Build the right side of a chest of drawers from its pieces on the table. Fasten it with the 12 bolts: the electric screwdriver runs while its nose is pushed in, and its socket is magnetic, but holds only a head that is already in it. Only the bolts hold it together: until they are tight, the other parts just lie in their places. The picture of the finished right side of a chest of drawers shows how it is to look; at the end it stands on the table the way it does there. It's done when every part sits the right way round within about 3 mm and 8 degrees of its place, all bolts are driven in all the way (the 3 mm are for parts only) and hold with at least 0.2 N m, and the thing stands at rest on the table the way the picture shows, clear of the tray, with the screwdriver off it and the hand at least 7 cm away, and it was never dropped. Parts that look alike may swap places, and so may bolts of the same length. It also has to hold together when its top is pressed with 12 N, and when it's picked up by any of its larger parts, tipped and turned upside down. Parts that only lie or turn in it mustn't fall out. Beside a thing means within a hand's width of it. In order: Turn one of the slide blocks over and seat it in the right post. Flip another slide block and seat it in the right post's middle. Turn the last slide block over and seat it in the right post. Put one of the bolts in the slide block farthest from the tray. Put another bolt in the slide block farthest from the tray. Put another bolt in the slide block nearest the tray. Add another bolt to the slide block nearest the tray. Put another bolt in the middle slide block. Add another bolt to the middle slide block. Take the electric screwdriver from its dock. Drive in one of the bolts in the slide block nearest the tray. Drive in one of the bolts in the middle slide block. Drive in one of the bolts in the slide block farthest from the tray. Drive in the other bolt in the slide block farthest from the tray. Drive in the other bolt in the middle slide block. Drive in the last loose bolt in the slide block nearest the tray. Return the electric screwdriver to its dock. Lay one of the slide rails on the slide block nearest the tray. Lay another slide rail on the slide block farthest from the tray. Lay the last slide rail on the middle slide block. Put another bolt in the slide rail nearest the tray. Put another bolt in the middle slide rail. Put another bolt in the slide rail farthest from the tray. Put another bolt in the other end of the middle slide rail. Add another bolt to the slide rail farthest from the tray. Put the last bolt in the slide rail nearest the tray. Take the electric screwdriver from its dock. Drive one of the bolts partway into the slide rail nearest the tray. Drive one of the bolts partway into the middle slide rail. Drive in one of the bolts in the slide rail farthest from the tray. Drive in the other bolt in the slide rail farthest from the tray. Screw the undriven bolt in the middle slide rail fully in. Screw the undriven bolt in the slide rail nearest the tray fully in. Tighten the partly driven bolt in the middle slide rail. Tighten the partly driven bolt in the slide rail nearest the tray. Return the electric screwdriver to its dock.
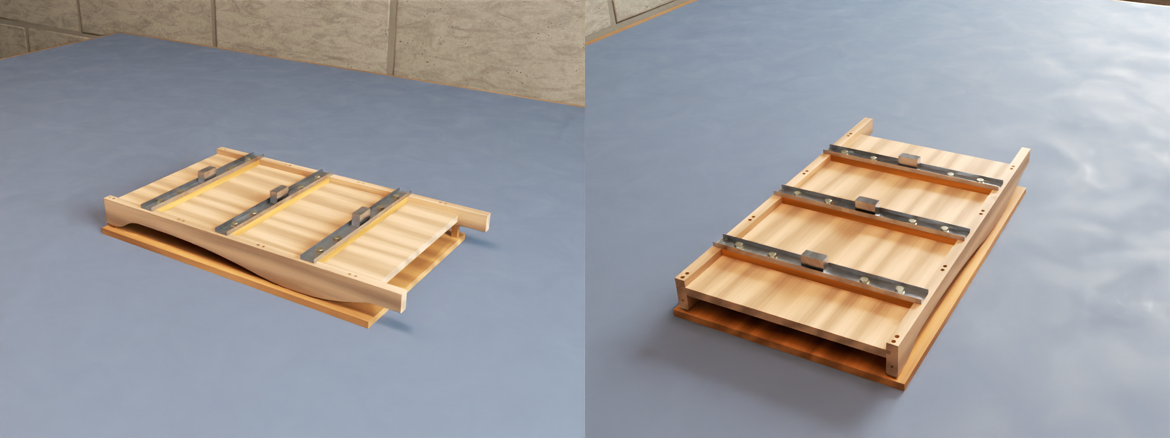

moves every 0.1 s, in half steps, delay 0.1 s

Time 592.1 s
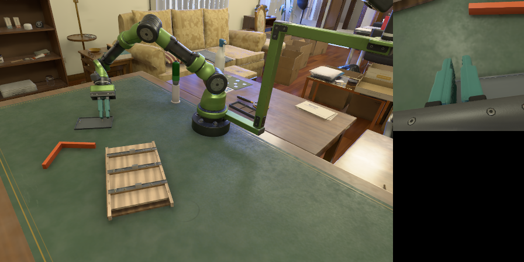C532 R414627475517571432403500476013e462542485

R464512588469504493500
R467514585472504493500e472596588
R468514579475502495500e481604577
R474514564481502496500e490594561
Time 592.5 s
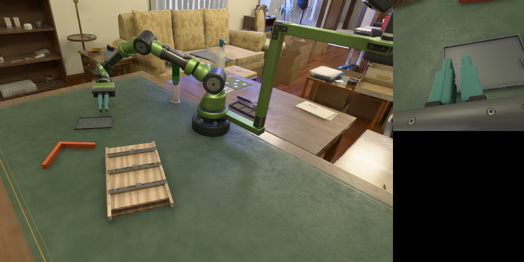C532 R406630494518552417402500479013e454561507

R484510544489502498500
R490506522496502500500
hold
hold
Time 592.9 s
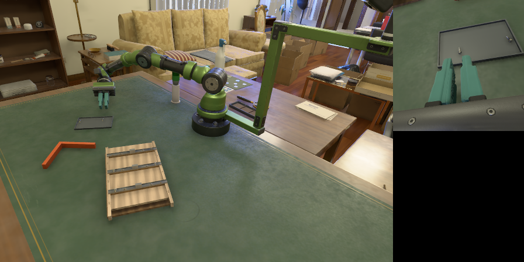C532 R402632505518544412402500480013e453576517

R500500500500500500500
R500500500
hold
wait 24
R500500496
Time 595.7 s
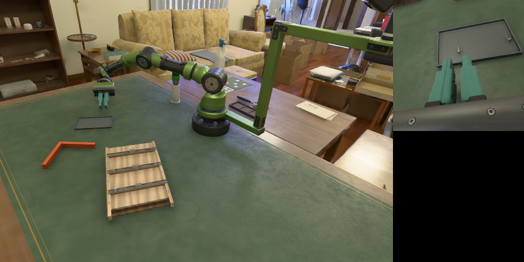C532 R402632505518544412402500480013e453577517

R502500489
R504502477
R509506461500502500500
R511510453
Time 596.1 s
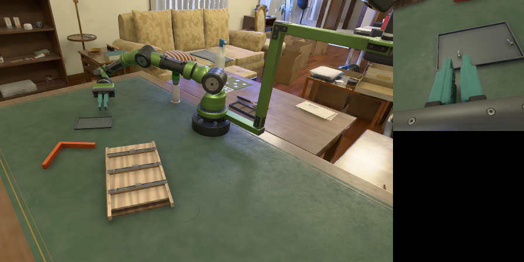C532 R403632501518544412402500480013e452574515

R509514457
R507516465e492494465
R504516477
R503514488
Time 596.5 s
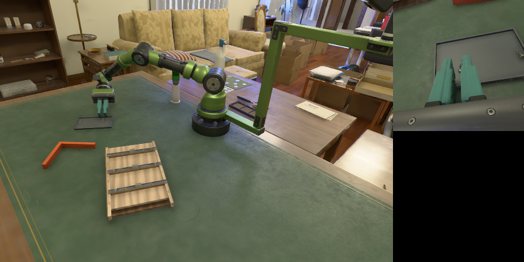C532 R405635492517544412402500481013e451570507

R501510494
R501506498
hold
hold
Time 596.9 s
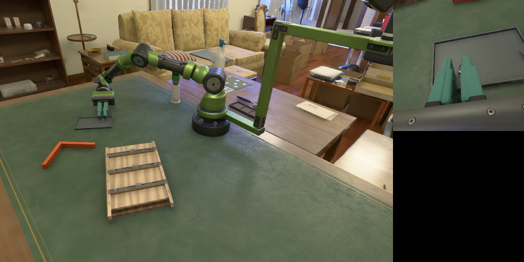C532 R405637491517544412402500481013e450571505

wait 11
R500500500500500500487
hold
hold
hold
hold
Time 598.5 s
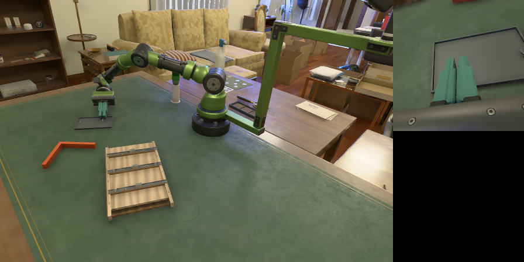C532 R405637491517544412402500481005e450571506

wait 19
R500498500
R501492498
R510478487502500501500
R522466471506500501500
R535460453515498502500
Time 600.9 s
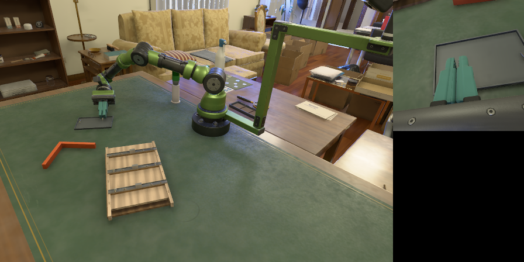C532 R406635490517544412402500481005e451568504

R546460437523496504500
R553462425527496505500
R557468422527496505500
R558472421529496506500e568426396
